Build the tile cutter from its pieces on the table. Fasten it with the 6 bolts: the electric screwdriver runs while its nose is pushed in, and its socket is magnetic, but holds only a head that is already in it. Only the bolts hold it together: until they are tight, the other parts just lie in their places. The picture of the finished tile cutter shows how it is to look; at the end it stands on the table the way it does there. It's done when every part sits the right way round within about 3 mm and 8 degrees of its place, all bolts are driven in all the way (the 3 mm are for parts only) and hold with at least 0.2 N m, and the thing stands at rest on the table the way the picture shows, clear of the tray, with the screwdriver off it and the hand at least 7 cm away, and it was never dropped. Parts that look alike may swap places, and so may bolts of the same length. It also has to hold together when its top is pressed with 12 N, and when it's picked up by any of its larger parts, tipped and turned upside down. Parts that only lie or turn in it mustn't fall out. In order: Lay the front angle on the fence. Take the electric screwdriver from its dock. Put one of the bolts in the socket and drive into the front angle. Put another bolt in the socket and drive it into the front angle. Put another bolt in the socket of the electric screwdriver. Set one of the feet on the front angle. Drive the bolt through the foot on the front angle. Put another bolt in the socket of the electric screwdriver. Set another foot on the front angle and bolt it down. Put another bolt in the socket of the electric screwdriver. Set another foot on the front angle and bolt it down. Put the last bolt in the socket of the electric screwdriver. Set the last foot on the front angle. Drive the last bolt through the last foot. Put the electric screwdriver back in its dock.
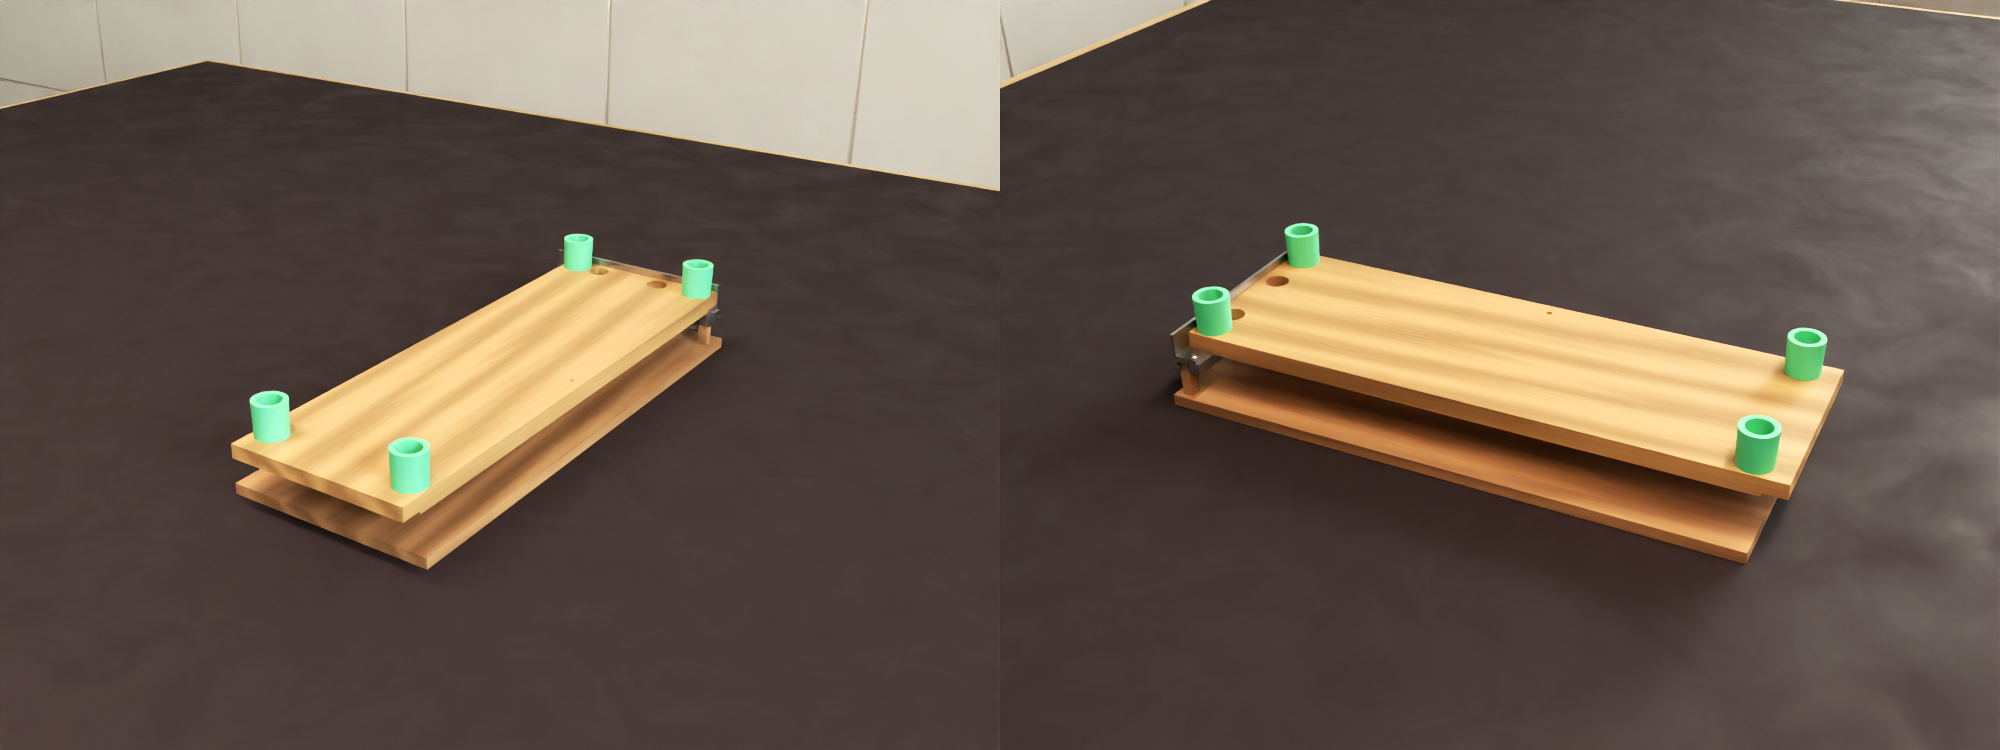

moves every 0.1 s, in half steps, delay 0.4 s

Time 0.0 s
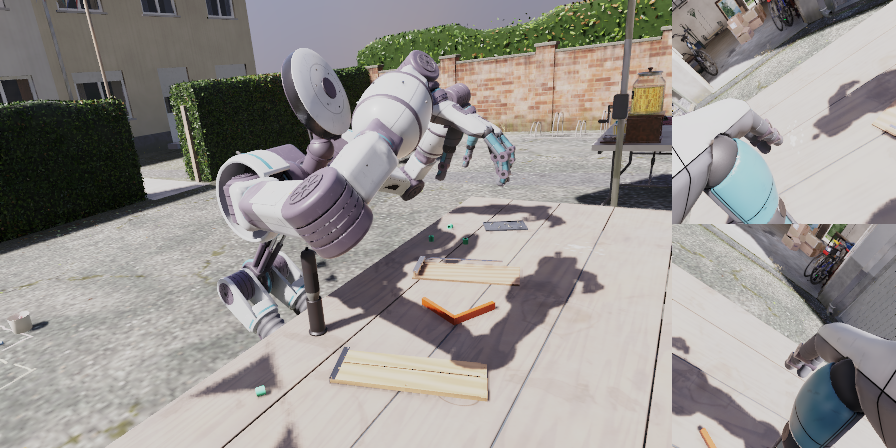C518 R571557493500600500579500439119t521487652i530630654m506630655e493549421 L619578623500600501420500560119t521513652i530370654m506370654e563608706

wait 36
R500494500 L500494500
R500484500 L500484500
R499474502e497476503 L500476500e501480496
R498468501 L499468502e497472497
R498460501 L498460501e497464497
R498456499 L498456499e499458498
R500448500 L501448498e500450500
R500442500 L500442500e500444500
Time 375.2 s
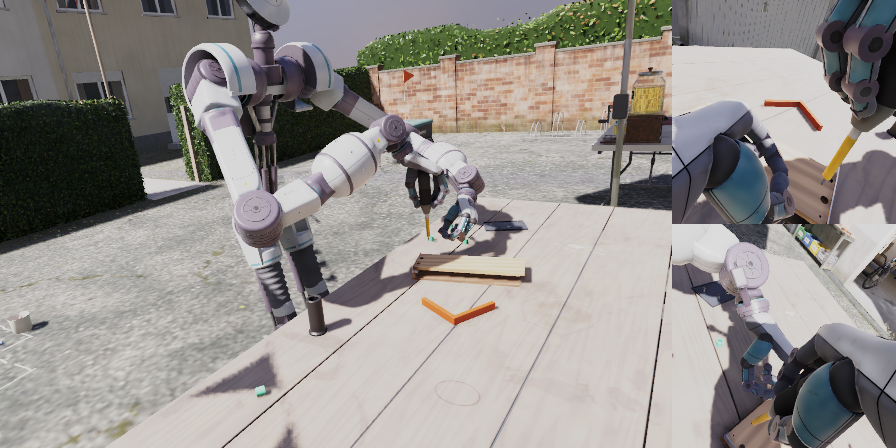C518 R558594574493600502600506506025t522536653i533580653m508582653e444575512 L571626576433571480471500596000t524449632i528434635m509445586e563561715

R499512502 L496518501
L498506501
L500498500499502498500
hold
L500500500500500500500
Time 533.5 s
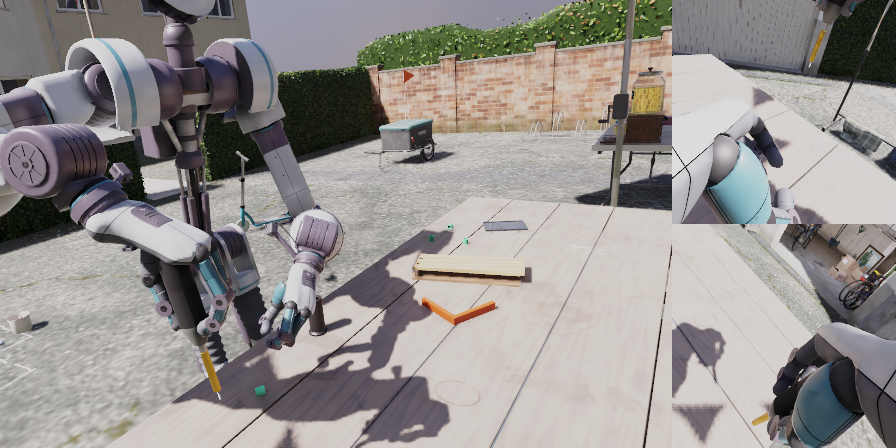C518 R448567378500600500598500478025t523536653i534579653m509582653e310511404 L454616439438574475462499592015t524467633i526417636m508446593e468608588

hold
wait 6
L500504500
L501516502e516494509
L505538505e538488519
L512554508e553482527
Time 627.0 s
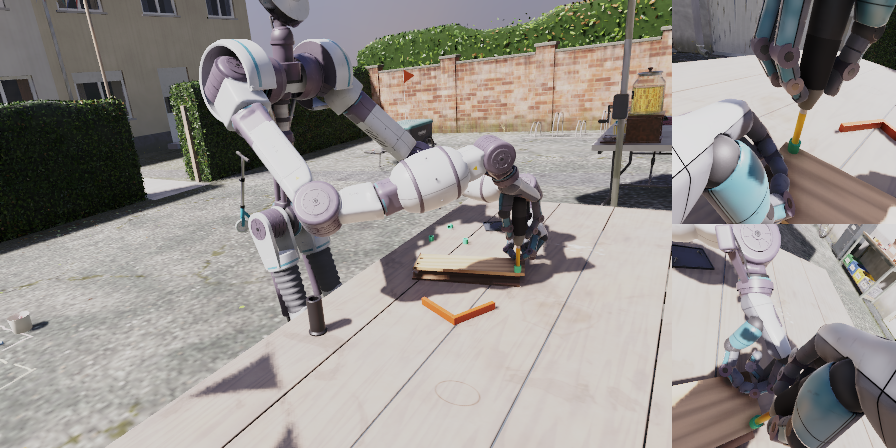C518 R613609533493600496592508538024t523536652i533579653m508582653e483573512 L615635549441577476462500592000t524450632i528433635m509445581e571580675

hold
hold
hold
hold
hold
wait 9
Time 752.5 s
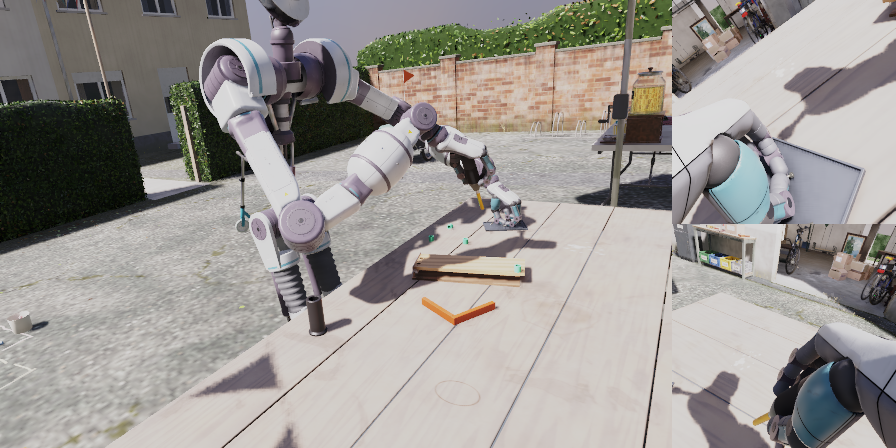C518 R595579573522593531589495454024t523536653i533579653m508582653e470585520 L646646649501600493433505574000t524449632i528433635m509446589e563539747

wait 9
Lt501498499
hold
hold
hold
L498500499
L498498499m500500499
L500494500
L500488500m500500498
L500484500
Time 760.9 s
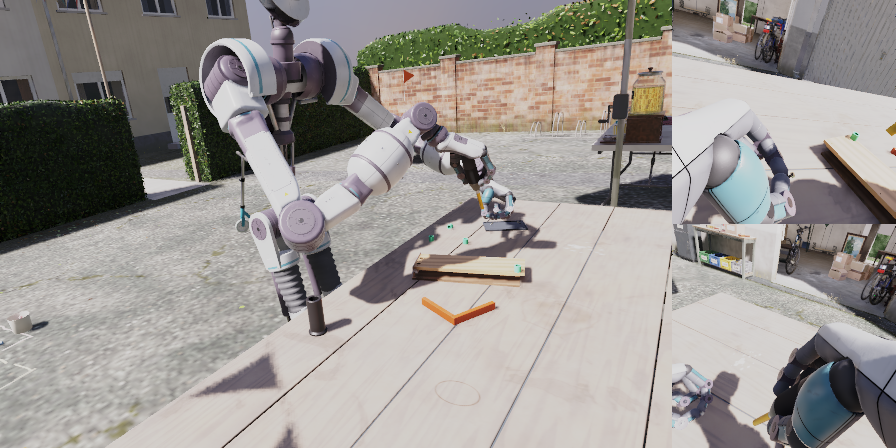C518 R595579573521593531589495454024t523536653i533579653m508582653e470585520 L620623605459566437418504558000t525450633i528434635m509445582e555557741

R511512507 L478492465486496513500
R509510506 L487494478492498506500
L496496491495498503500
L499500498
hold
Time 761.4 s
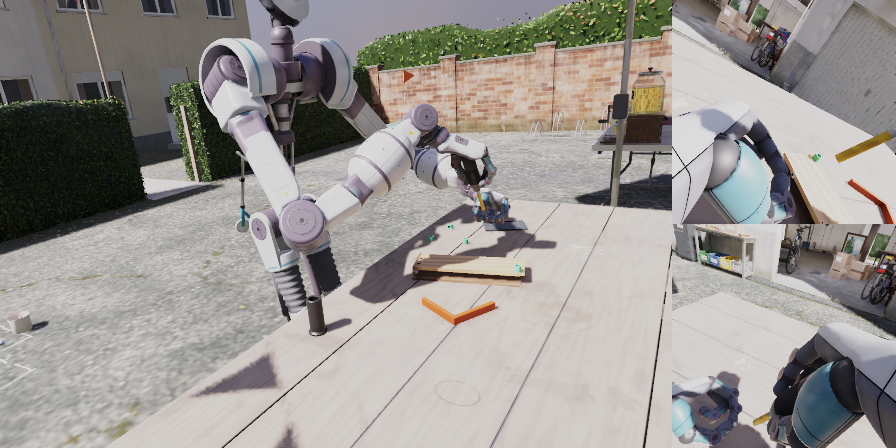C518 R596580574521593531589495454024t523536653i533579653m508582653e470586520 L610619589453542423415499552000t525450633i528434635m509445582e547572734

hold
hold
Li501503498
hold
hold
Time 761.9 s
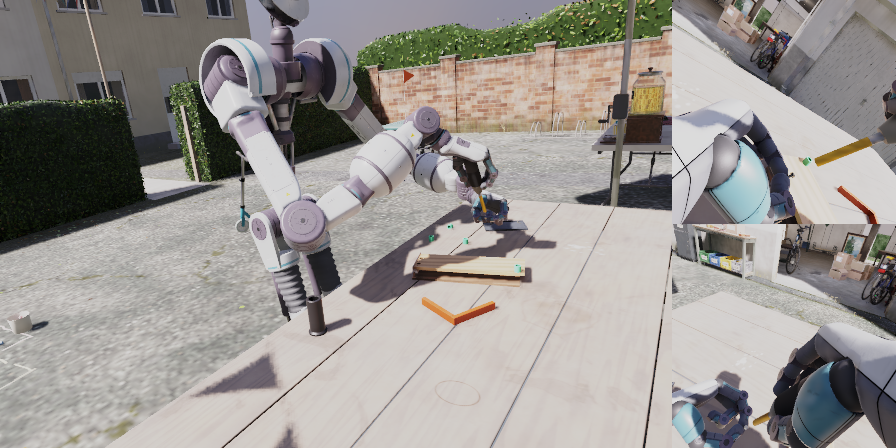C518 R597581575522593531589495454024t523536653i533579653m508582653e471586521 L608618586452537420414498551000t525450633i528434635m509445582e545575731

hold
hold
hold
hold
hold
hold
hold
hold
hold
hold
hold
hold
hold
hold
hold
hold
hold
hold
hold
hold
Ri498489496
hold
hold
Rt502526492
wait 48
Rt501526491
hold
Ri499489497
hold
hold
hold
hold
hold
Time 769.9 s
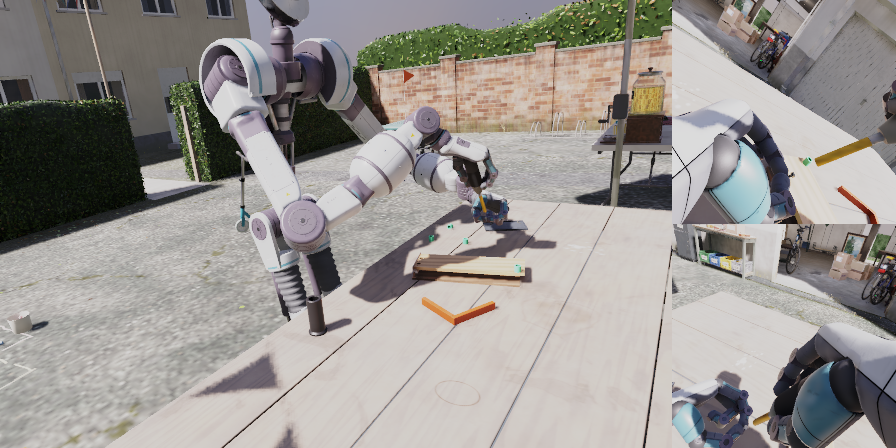C518 R597581575522593531589495454024t523536653i533579653m508582653e471586521 L608618586452537421414498551000t525450633i528434635m509445582e545575731

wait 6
Rm501486494
hold
hold
hold
Rt502526491
hold
hold
hold
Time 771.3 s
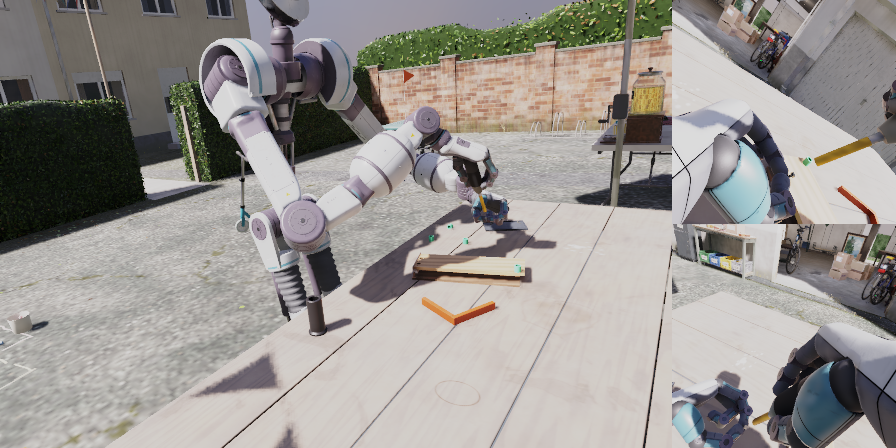C518 R597581575522593531589495454024t523536653i534579653m509583653e471586521 L608618586452537421414498551000t525450633i528434635m509445582e545575731

hold
R501502504498500499500
R501510511
R502516517496502499500
R502516517494502498500
R503514513
R502512507
R501508502 L500498500
hold
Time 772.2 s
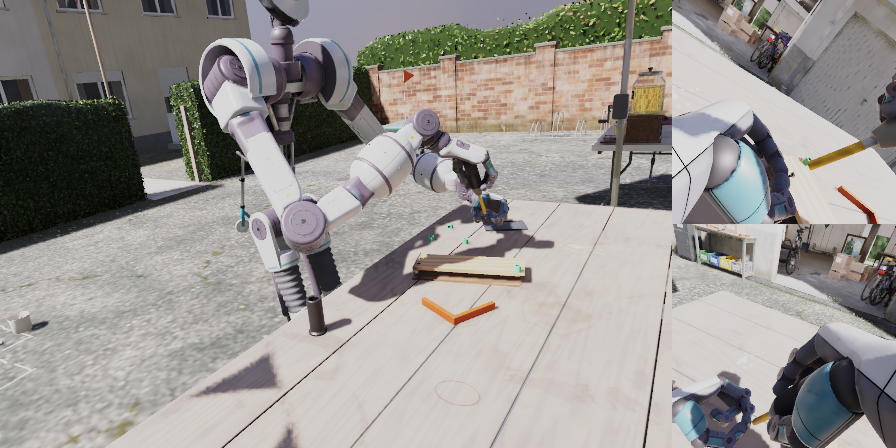C518 R598584577522593529588494454024t523536653i534579653m509583653e471587523 L608618586452538421414498551000t525450633i528434635m509445582e545575731

R500498500t503526491
hold
hold
hold
hold
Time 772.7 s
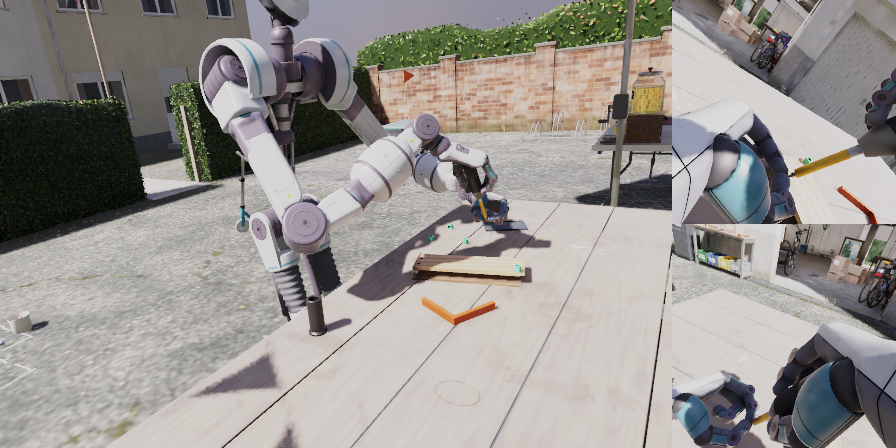C518 R598587579522593528588493454024t523536653i534579653m509583653e470588525 L608618586452538421414498551000t525450633i528434635m509445582e545574732

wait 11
R499498502
hold
R501500504
R501502504
R501504504
R501506502
R501506502
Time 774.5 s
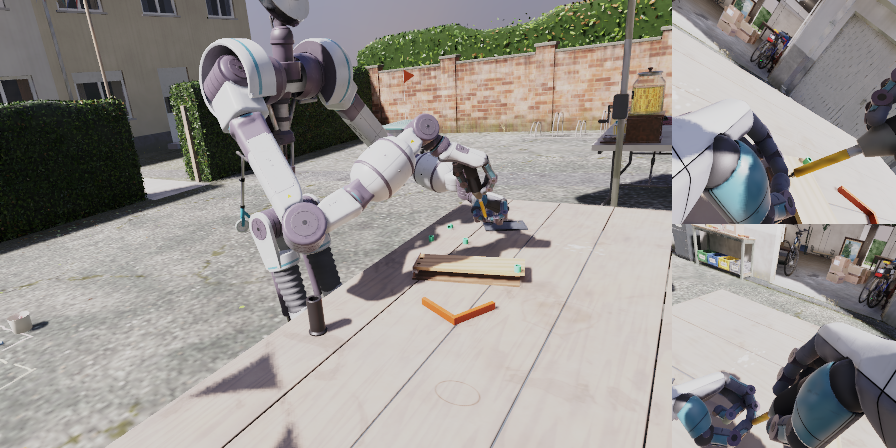C518 R599587579523593528588493454024t524536653i534579653m509582653e470588525 L608618586452537421414498551000t525450633i528434635m509445582e545574732

R504508501
R504508501
R503510503
R503510503m499486495
R501508502
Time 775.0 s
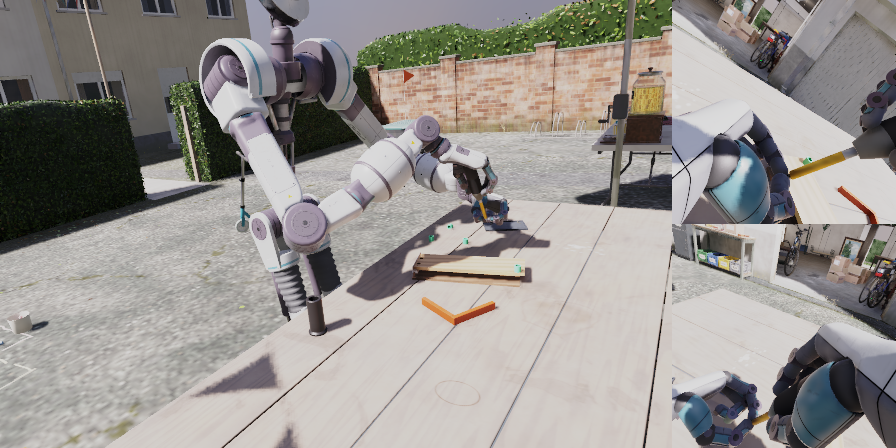C518 R599588580523593528588493454024t524536653i534579653m509582653e470589526 L608618586452537421414498551000t524450633i528434635m509445582e545575732

R501506502
hold
R499502504
Rm500487495
hold
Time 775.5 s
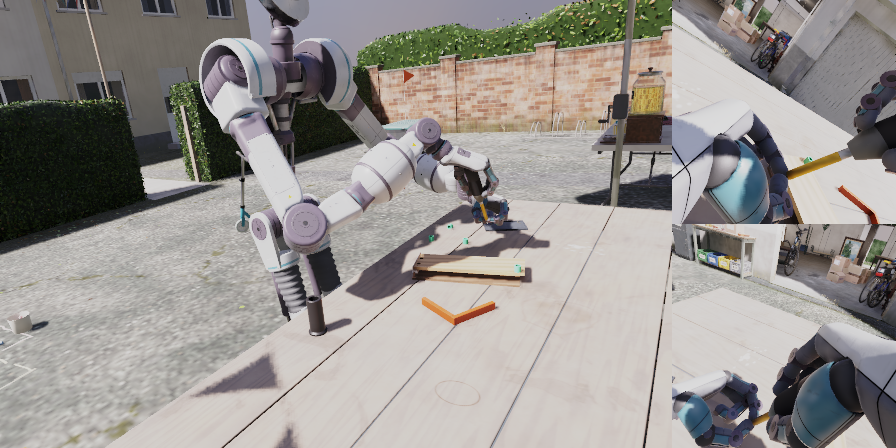C518 R600590580523593528588492454024t524536653i534579653m509582653e470589526 L608618587452537421414498551000t522449633i528433635m509445582e545575731

R500504500
R501504498 Lt503498499
R502502499
R500498500
R498490499 L498496499
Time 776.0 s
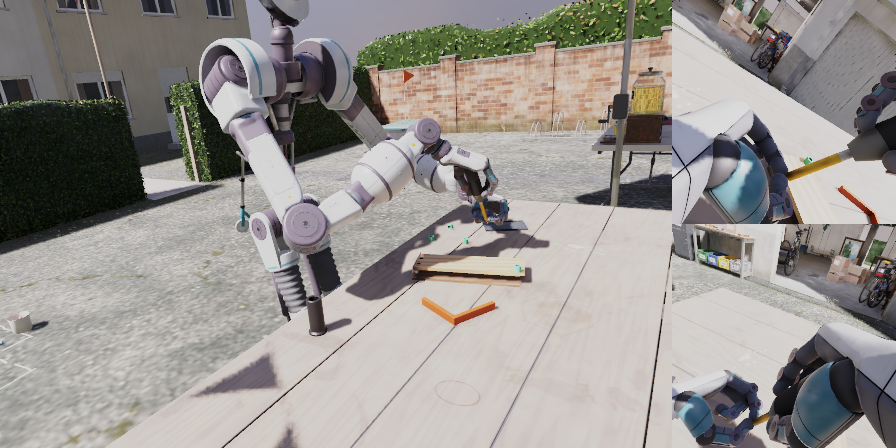C518 R600590580523593528588492454024t524536653i533579653m508582653e470589526 L608618587452537420414498551000t523449633i528433635m509445582e545575731

R498490499
hold
Li500503499
hold
hold
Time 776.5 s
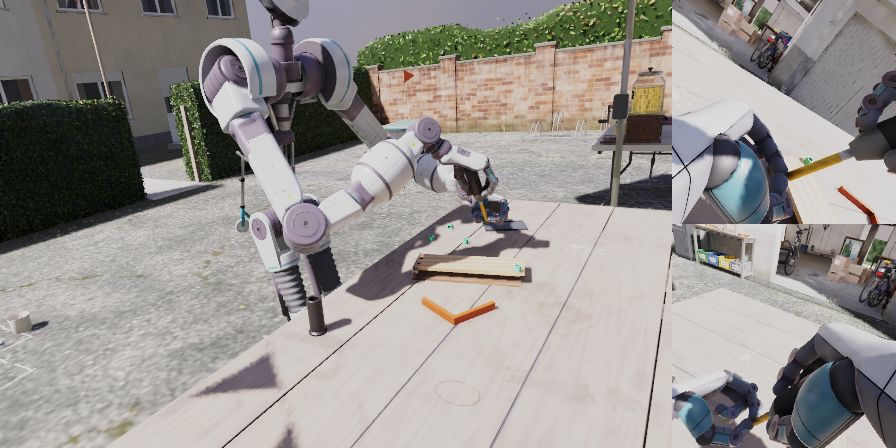C518 R599589580522593528588493454024t524536653i533579653m508582653e470589526 L608618586452537420414498551000t523449633i528433635m509445582e545575731

hold
Li500502499
Lt502499500m500500501
hold
L500502500m500500502
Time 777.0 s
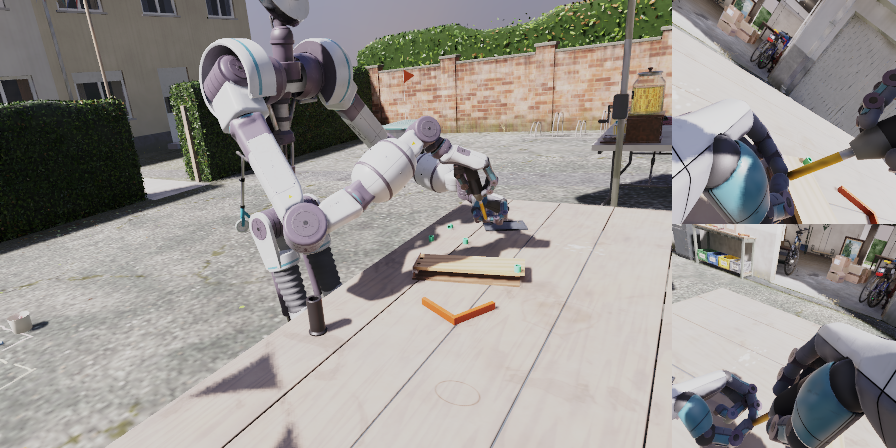C518 R599589580522593528588493454024t524536653i533579653m508582653e471589526 L608618586452537421414498551000t524449633i528434635m509445582e545575732

L502504499m500500502
L502506501m500500502
L501508502m500500502
L501510502t500499499
L505514504
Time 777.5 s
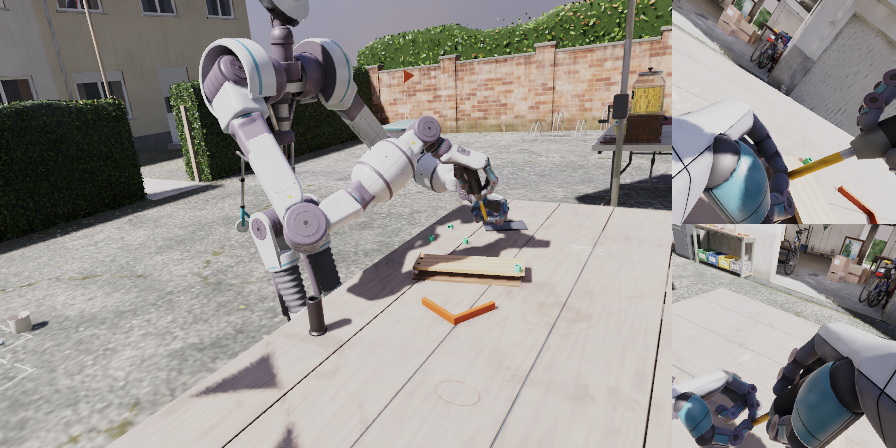C518 R599589580522593528588493454024t524536653i533579653m508582653e471589526 L608618586452537421414498551000t524449633i528434635m509445583e545575732

L507516504
L505516504i500501499
L504512501m500500501
L502508501
hold
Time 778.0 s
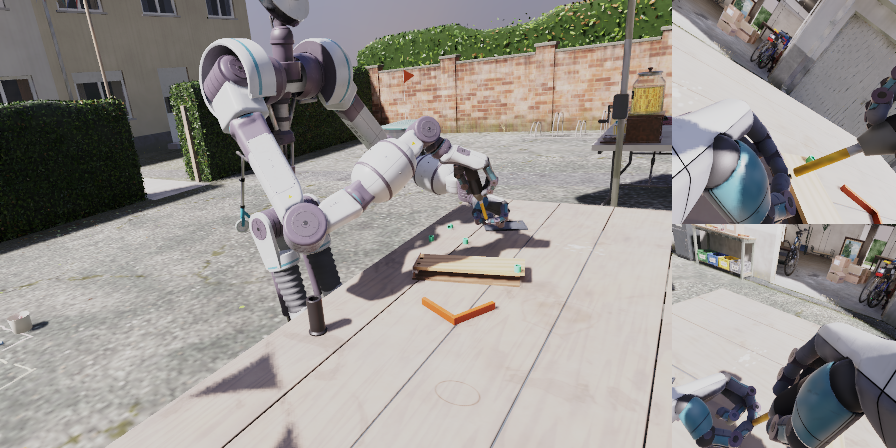C518 R599589580523593528588493454024t524536653i534579653m508582653e471589526 L609620587452537421414498551000t525450633i528434635m509445585e544576730

hold
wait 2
Rt501526492 Lt500499500
hold
hold
Rt501526491
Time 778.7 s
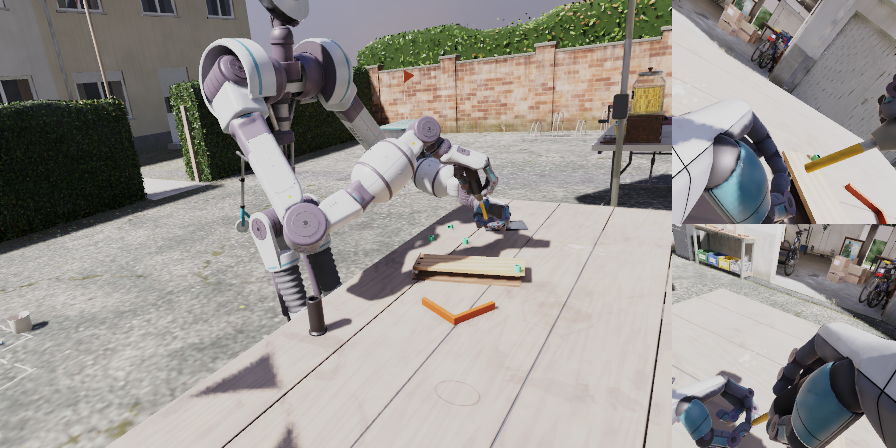C518 R599589580523593528588493454024t524536653i534579653m508582653e471589526 L610623587452537421414498551000t525450633i528434635m509445586e543578729

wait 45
Lt499499499
hold
hold
Lt500499500
hold
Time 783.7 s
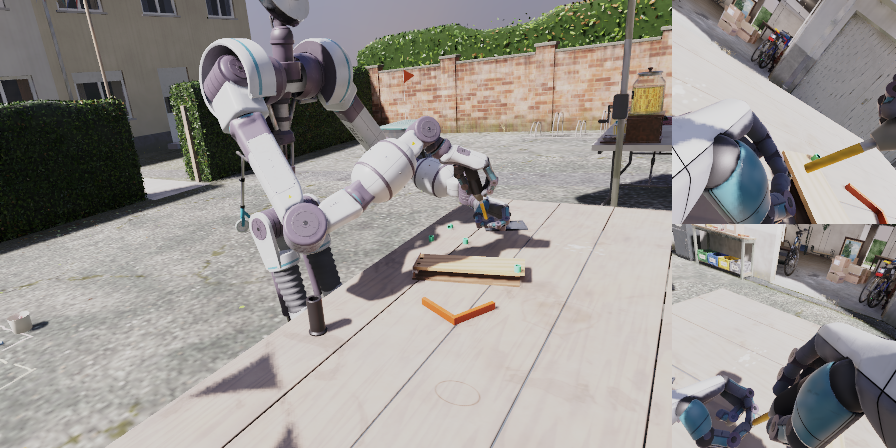C518 R599589580523593528588493454024t523536653i534579653m508582653e471589526 L610623587452537421414498551000t525450633i528434635m509445586e543578729

hold
hold
hold
hold
hold
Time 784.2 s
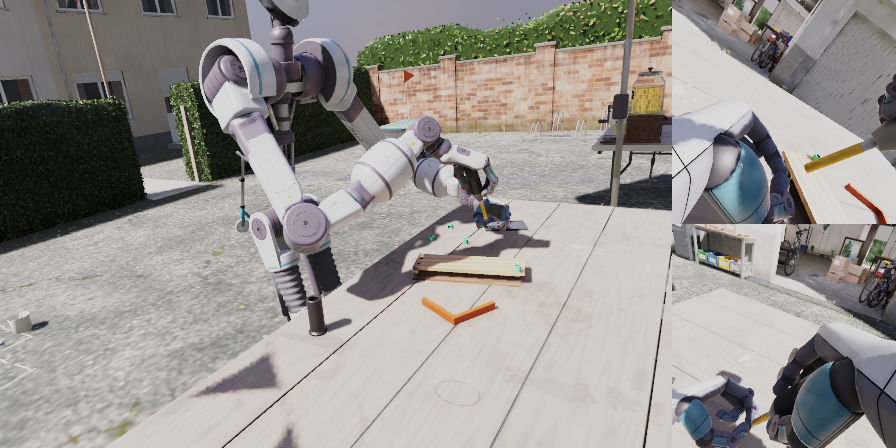C518 R599589580523593528588493454024t523536653i534579653m508582653e471589526 L610623587452537421414498551000t524450633i528434635m509445586e543578729

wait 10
L501500502
R497494497 L508494515
R495490496 L517488529502502499500e511480520
R495488495e503494490 L525484544510506492500
R497490495 L532486556518510486500
R497486495500500500500 L539486562524512482500
R495492495 L536498564529514479500
R495490495 L535496561529514477500
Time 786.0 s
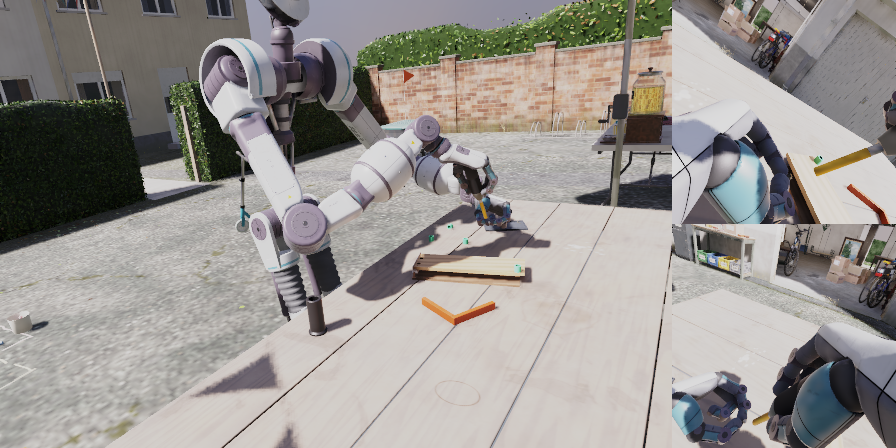C518 R599588579523593528588493454024t523536653i534579653m508582653e470589526 L612622592452539422414498552000t524450633i528433635m509445586e543577730

R496486493 L534494559529514477500e544422529
R496488493502500501500 L534494559527516476500
R498488493 L536492559528516474500
R495490495 L531498562528514474500
R497486495 L531494562526514474500
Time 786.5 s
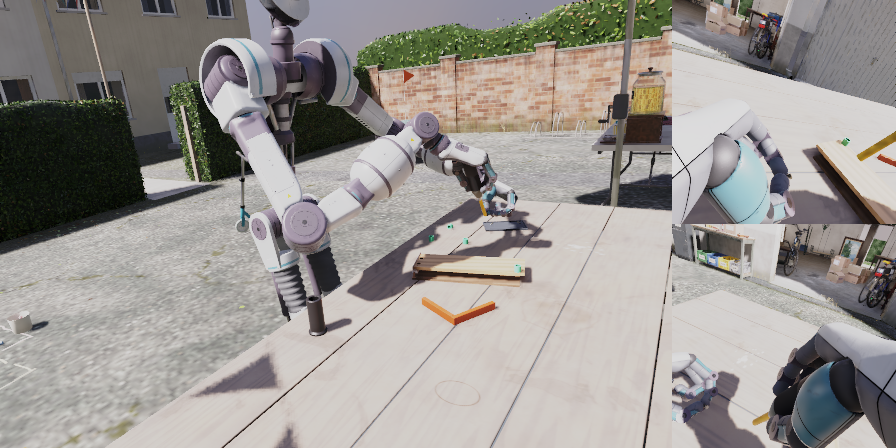C518 R598585578523593528588493454024t523536653i534579653m508582653e470588524 L622621609454565439421501561000t524450633i528433635m509445586e554559740

R495486495 L531494560524514473500
R496488493 L532496558524516473500e518444517
R496486493502498501500 L532508558522516471500
R498488493 L530524558522514471500
R500484494 L530542558521514470500
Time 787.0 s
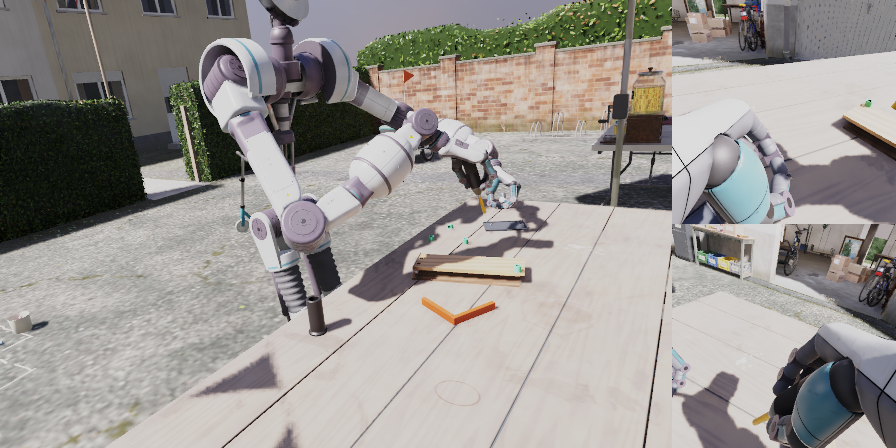C518 R597583576522593529588493454024t523536653i534579653m508582653e470587523 L631621626466587463430502572000t524450633i528434635m509445586e562542746

R497488495 L530560558521514470500
R497490497499500502500 L524572550517512476500
R497490495 L519572538512508480500
R497490495 L510564524508504488500
R497490495 L502550509504502495500
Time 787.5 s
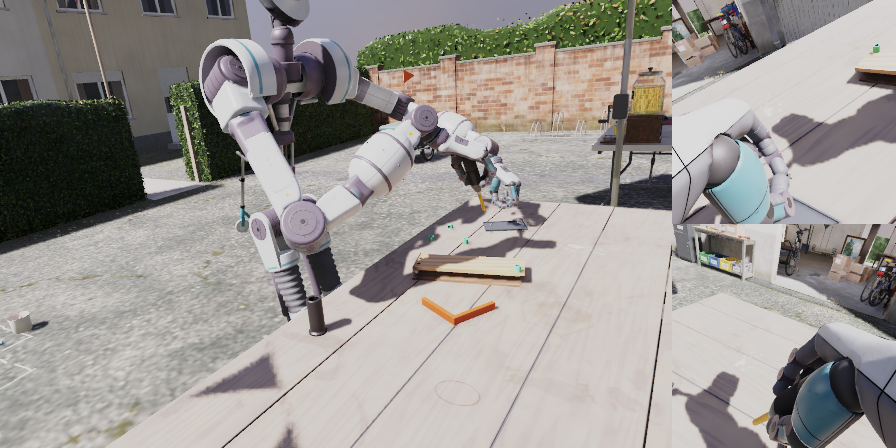C518 R596580574522593530589494454024t523536653i534579653m508582653e471586521 L641628643487598485442504581000t524450633i528434635m509445586e564532749

L500526500
R499494498
L500500500
hold
hold
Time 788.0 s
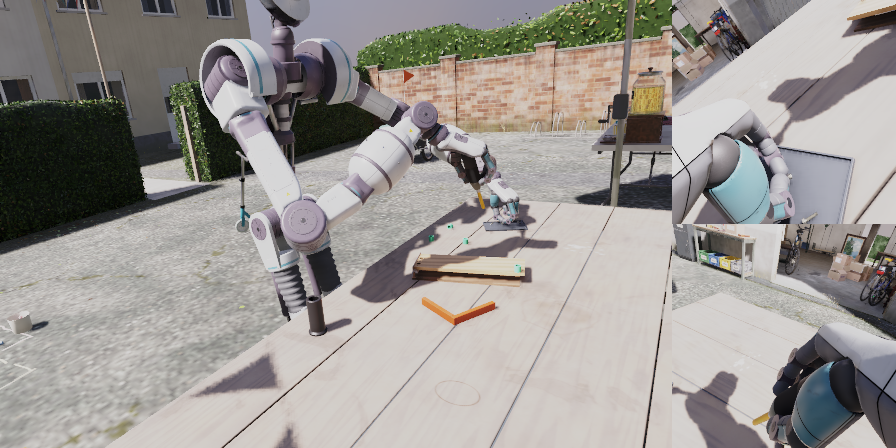C518 R596578573521593530589494454024t523536653i534579653m508582653e471586520 L644644650498600493447505585000t524450633i528434635m509445586e562540747

hold
L500502500
L502504501
L502506501
L500504500
L500506500
L500506500
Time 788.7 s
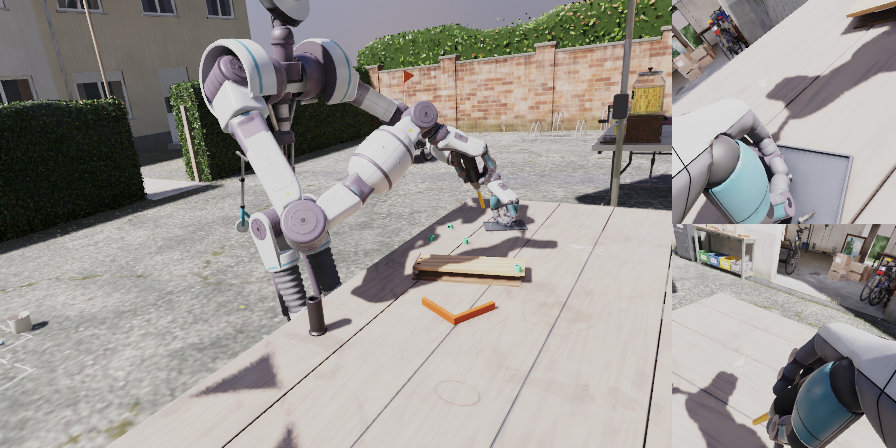C518 R596578573521593530589494454024t523536653i534579653m508582653e471586520 L645645650499600493447505585000t524450633i528434635m509445586e561542747

L500506500
L498498501t501499500
hold
L500498500
hold
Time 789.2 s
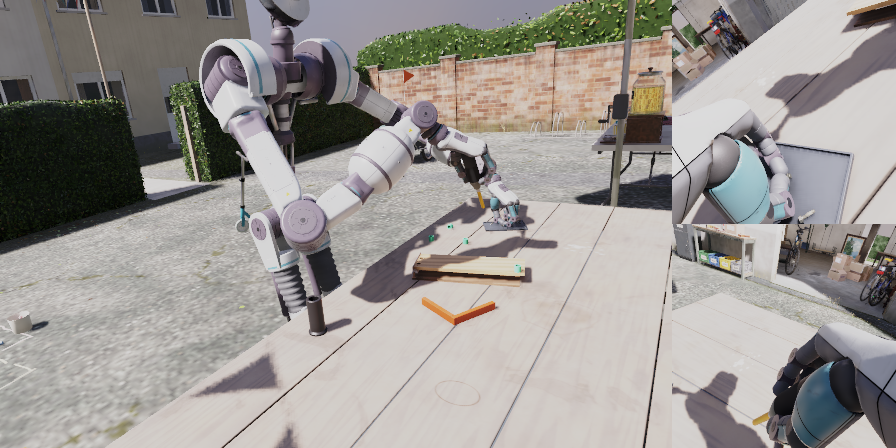C518 R596578573521593530589494454024t523536653i534579653m508582653e471586520 L645646650499600493447505585000t524450633i528433635m509445586e561543746

hold
hold
hold
L498498501i500501500
Lt500501500i500499500
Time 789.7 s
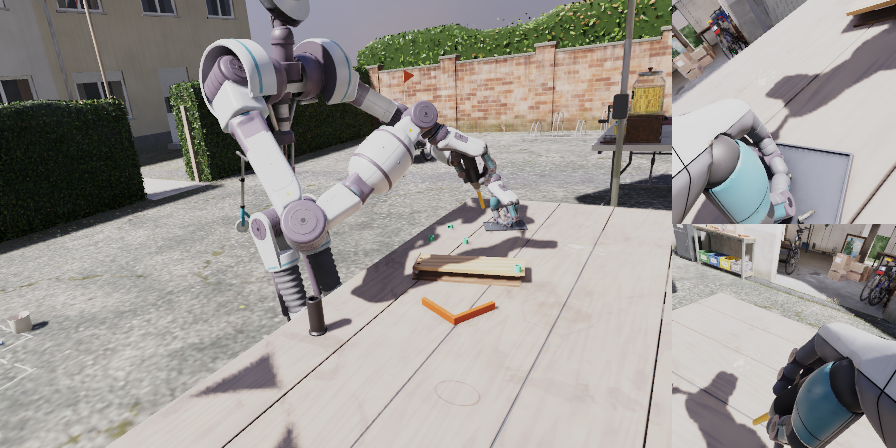C518 R596578573521593530589494454024t523536653i534579653m508582653e471586520 L645646650499600493447505585000t525450633i528433635m509445586e561543746

hold
Lt500502500i500498500
Lt500503500i500497500m500500501
Lt500506500i499494500m500500504
L500500500m500500505
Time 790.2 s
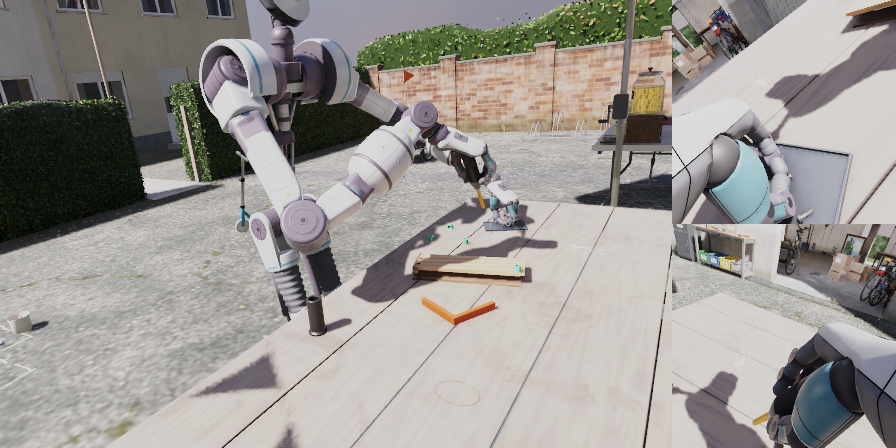C518 R596578573521593530589494454024t523536653i534579653m508582653e471586520 L644646650499600493447505585000t525450633i528433635m509445586e561542747

Lm500500505
hold
Lt500501500
Lt500502500i500499500
L500498500
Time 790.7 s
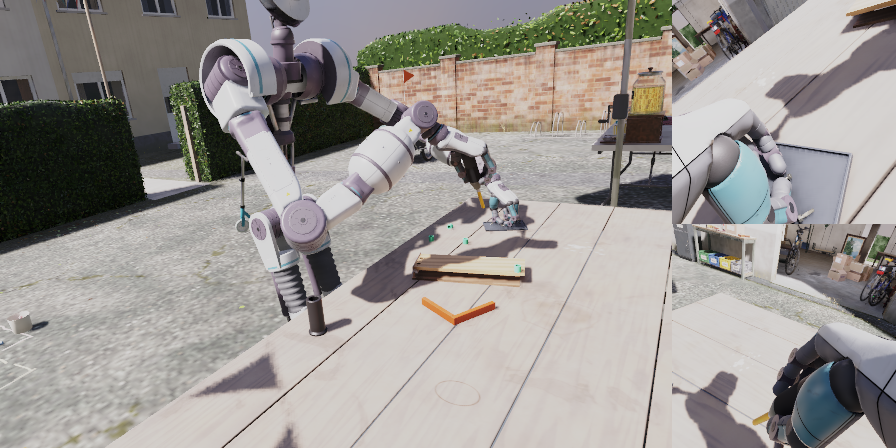C518 R596578573521593530589494454024t523536653i534579653m508582653e471586520 L644646650499600493447505585000t524456633i527427635m509445590e561542747

Rt500526491 L505486504
L511474507
L512468508
Rt501526491 L509470506
L505482504
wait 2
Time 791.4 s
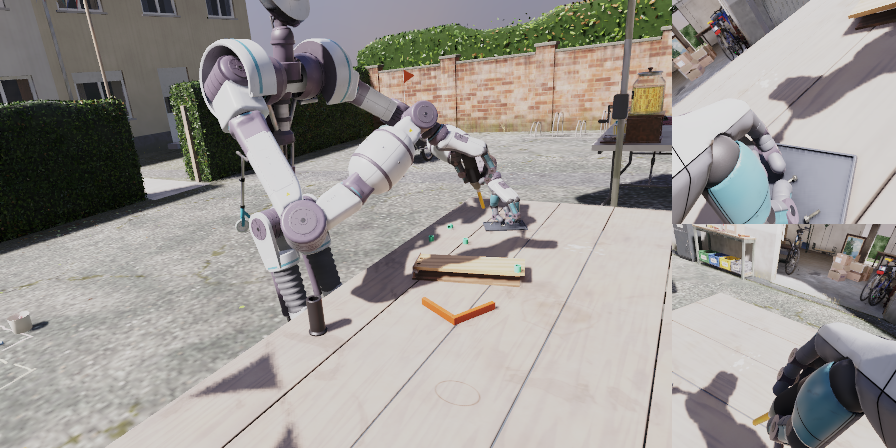C518 R596578573521593530589494454024t523536653i534579653m508582653e471586520 L646643651499600493447505585002t524458633i527426635m509445592e562540747

hold
L500498500501500498500
hold
hold
hold
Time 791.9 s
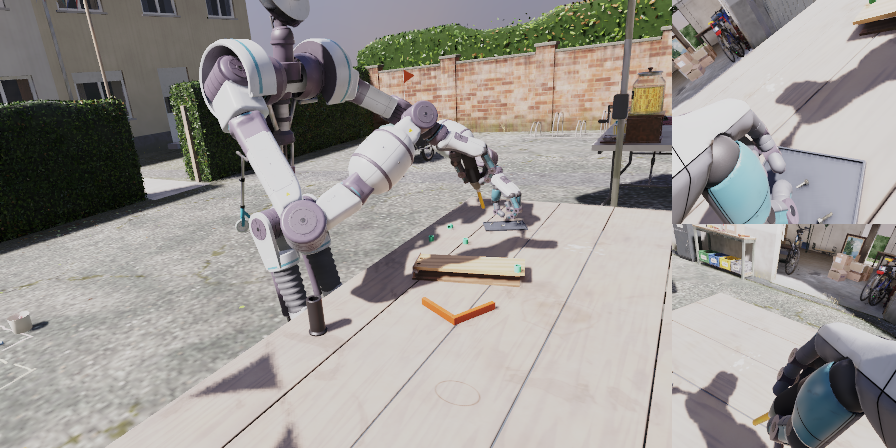C518 R596578573521593530589494454024t523536653i534579653m508582653e471586520 L647639652499600493447505585002t524458633i527426635m509445592e562538748

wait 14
Rt502526491
hold
hold
hold
hold
hold
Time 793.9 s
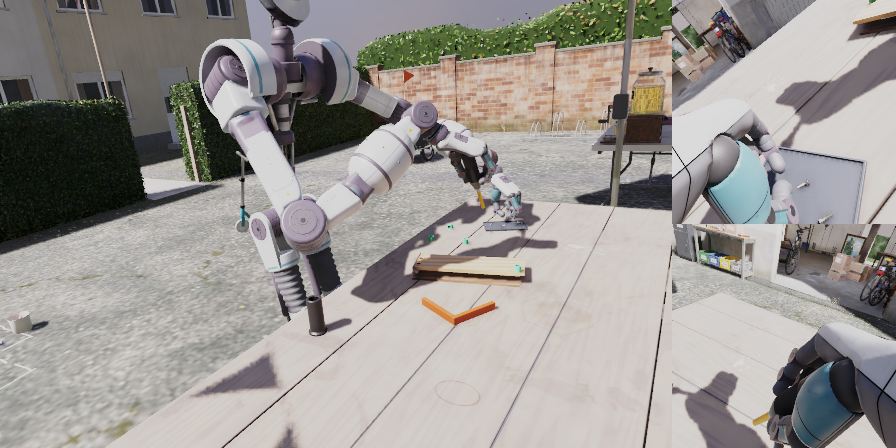C518 R596578573521593530589494454024t523536653i534579653m508582653e471586520 L647639652499600494447505585002t524458633i527426635m509445592e562537748

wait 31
L500502500502498501500
L496508499502494501500
L495512496500488500500
L491518494498482499500
L490520491498482499500
L491524494500488500500
L497520497500494500500
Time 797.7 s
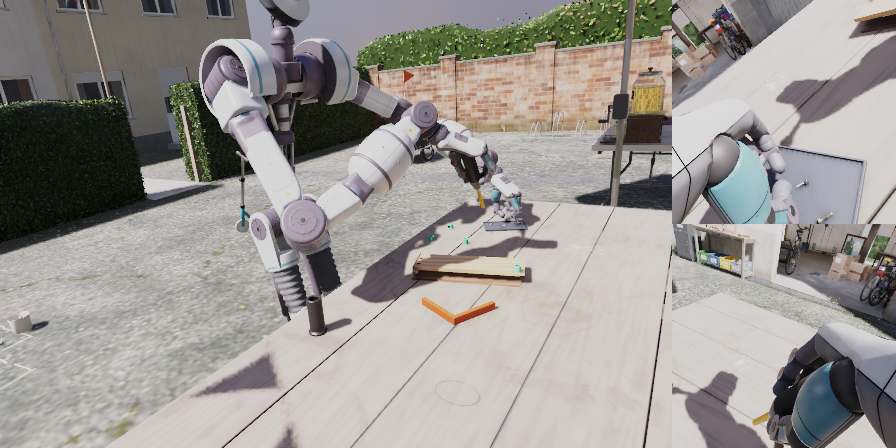C518 R596578573521593530589494454024t523536653i534579653m508582653e471586520 L647640652499600495445504584002t524458633i527426635m509445592e563537748

hold
L500504500
hold
hold
hold
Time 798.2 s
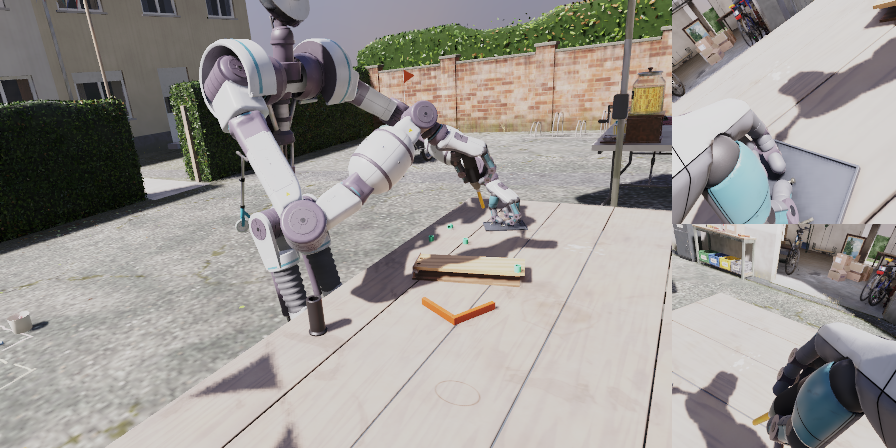C518 R596578573521593530589494454024t523536653i534579653m508582653e471586520 L645645650500600494436505576002t524458633i527426635m509445592e561541748

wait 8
L500502500
L500504500t500499500
Lt499496500i500504500
Lt500498499i500501499
Lt500496499i500503499m500500497
Lt501495498i501504498m500501496
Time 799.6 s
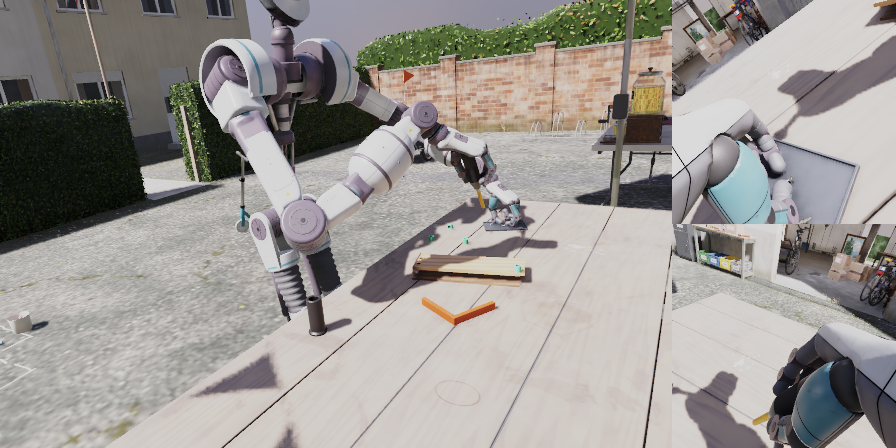C518 R596578573521593530589494454024t523536653i534579653m508582653e471586520 L645646650500600494436505576002t524458633i527426635m509445592e561541748

hold
L500502500m500500496
Lt500498500i500502500m500500496
L500502500t499503502i499498502m499499505
L500502500
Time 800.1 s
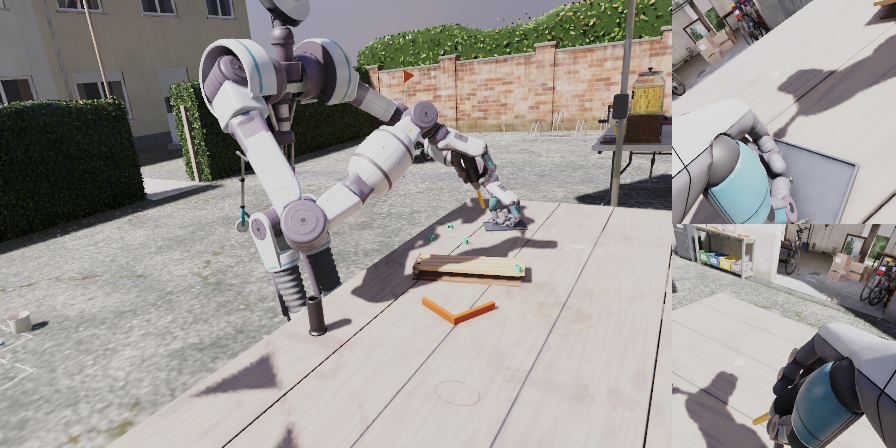C518 R596578573521593530589494454024t523536653i534579653m508582653e471586520 L645646650500600494436505576000t524454632i527429634m509446590e561542747

L498504499
Lt500498501i500503501m500500502
Lt500497501
Li500504501
Lt501500500i500501500
